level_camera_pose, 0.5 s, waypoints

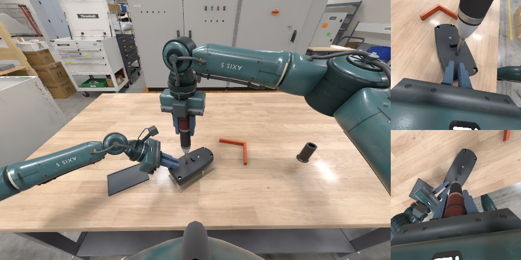R -32 274 339, 0 100 1, 99 1 -17, 34. L -74 422 330, 77 63 13, 17 1 -99, 12. Base. Head 0 39. Camera 1273, 0 63 78, 100 0 0
R492568335500600501599501483034 L481606333577563513517501401012 B500500500 E500500

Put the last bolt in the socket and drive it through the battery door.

R492570335500600501599500483000 L481607332576564513516500401012
